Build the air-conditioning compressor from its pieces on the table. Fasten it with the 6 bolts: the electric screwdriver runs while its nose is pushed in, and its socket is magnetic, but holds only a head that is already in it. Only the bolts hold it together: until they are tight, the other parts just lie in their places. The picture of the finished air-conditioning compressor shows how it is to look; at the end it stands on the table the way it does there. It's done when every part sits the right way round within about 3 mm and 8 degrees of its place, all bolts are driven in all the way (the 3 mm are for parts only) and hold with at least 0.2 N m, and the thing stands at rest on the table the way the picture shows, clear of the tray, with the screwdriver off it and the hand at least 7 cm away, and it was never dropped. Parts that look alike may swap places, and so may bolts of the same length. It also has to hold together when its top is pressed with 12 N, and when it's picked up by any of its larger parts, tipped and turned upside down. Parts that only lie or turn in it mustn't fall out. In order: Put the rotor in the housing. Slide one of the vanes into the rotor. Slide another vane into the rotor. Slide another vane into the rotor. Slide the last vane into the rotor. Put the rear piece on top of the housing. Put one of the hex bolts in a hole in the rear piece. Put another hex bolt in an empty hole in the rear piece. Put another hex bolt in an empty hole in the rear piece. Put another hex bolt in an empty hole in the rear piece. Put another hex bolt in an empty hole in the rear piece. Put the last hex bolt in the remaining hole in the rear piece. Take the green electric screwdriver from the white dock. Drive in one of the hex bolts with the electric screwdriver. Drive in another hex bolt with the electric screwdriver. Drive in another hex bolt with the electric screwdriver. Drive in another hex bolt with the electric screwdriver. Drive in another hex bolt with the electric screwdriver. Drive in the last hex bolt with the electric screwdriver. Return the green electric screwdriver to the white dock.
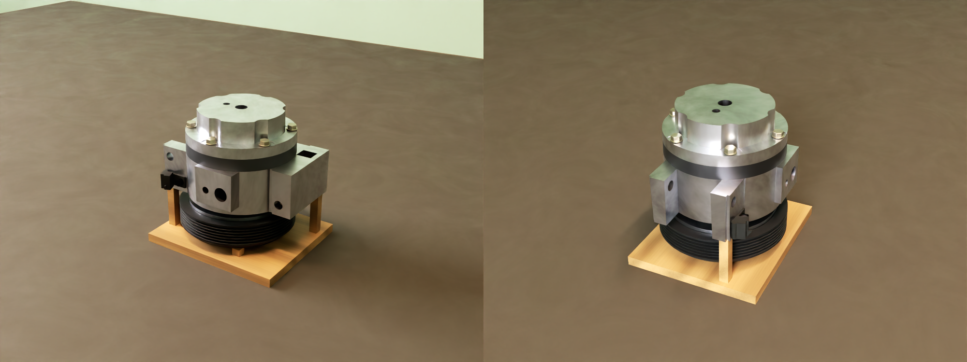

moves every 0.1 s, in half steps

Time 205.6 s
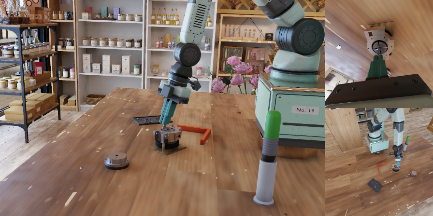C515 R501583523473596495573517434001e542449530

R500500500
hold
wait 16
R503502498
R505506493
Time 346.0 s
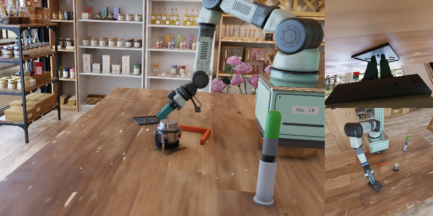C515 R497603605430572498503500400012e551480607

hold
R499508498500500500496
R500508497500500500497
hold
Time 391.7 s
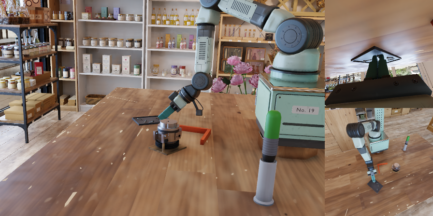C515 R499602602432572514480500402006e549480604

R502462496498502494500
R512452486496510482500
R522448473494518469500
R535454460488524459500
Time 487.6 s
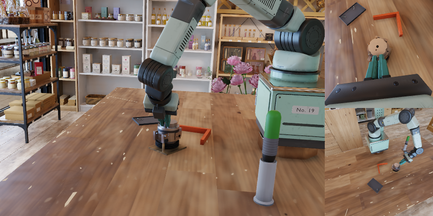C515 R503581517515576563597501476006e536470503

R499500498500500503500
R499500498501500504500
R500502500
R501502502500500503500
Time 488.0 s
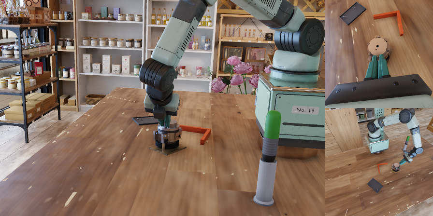C515 R502581517513577563597503476006e536470503

R501500502501500504500
R500500500
R500502500501500504500
hold
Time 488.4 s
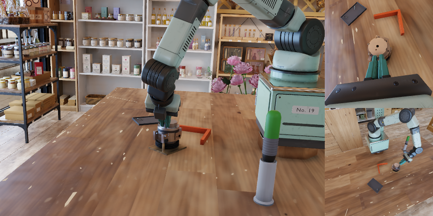C515 R503582517511577563597506476006e537470502

R500502500
R497504500
R498504501
R501504502
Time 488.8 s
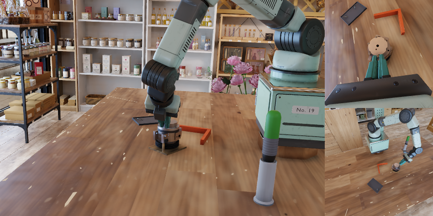C515 R502582517511577563597507476006e537470502

hold
R500502500
R500504500
R500506500
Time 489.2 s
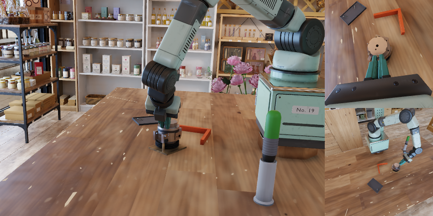C515 R503583517511577563597507476006e537470502

R500506500
R500508500
R502510499
R502512499
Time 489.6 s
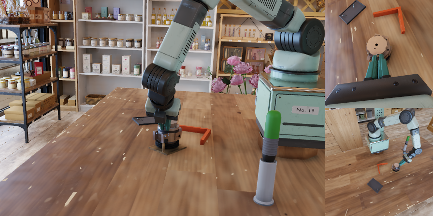C515 R503585517511577563597507476006e536472501

R502512499
R502508499
R500504500
hold
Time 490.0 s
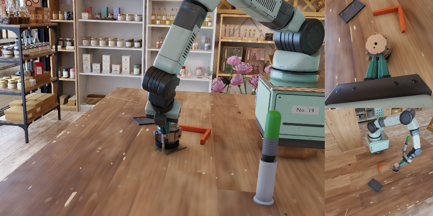C515 R503586517510576564597507476006e536473501

hold
hold
hold
R500500500500500500514
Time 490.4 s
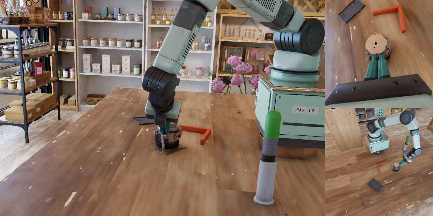C515 R503586517511577563597507476006e536473501

R500500500500500500505
hold
hold
hold
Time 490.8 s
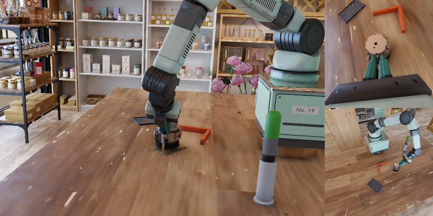C515 R503586517511577564597507476011e536473501

hold
hold
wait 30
R502496499
R499482496
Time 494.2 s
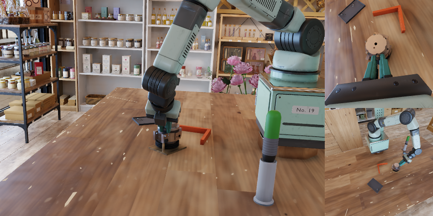C515 R503586517511576564597507476011e536473501

R499462496497500500503
R503446508490500500500
R507438525481498502507
R513436543472498504500
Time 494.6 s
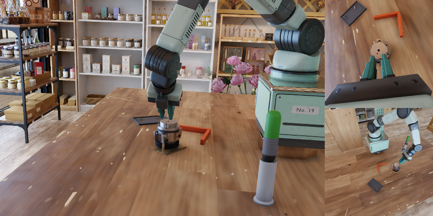C515 R503576519510581558597506476018e540462507

R519434556465500504505
R522432564462500504500
R520432571461500505503
R516436579461502505500
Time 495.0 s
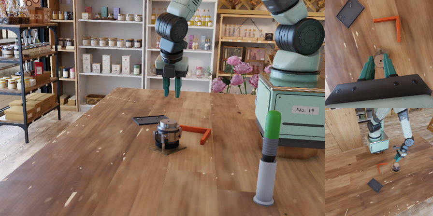C515 R508560534505595531597502475026e550441528

R512444587462504504500
R508462591465504504500
R503476597468504508500
R498492604471504508500
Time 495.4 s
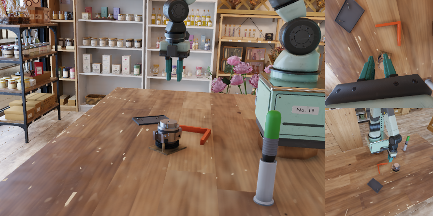C515 R509552554501600506596500472026e562433550

R492504606473504508505
R488518604475506507500
R489530595478506507500
R488546588482504506500
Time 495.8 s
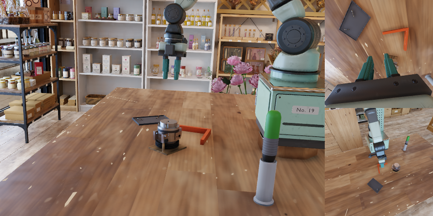C515 R507557575496599488595500468031e563437571

R486558582485504507497
R482572580488504504500
R479578577490504503500
R478582573490504503500
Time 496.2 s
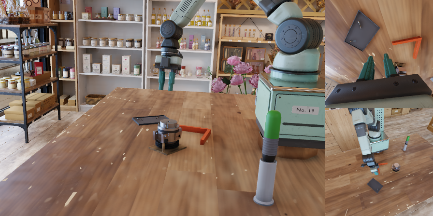C515 R503573592493598479594499466028e559451590

R475580568491504505500
R478578566494504505500
R481576566492504503500
R483566559492504503500
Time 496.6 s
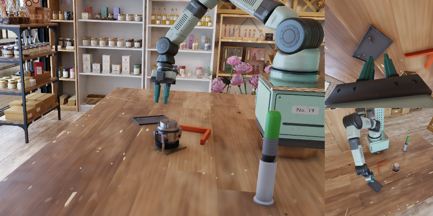C515 R498589606490596473593499463028e556469604

R484556548495504504500
R490546526
R495536509
R497522500
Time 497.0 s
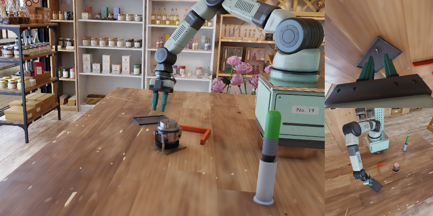C515 R496598611488595472592500462028e554481609

R499506498500500500500
hold
R500500500
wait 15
R500500500497500502503
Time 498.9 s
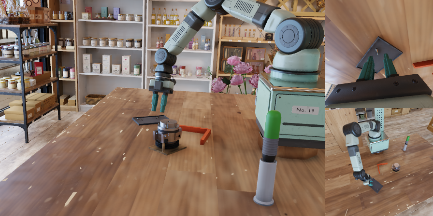C515 R496598611488595471592500462028e554481609

R500502500492500503500
R501504502485500507495
R498506501479502509500
R500506503473502511500
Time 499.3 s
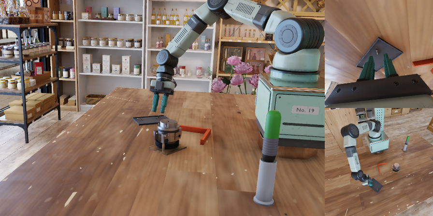C515 R496599611484591462592500461023e558486614

R498504504468502515495
R501504507468502515500
R499502506470502514496
R498504504476502511494
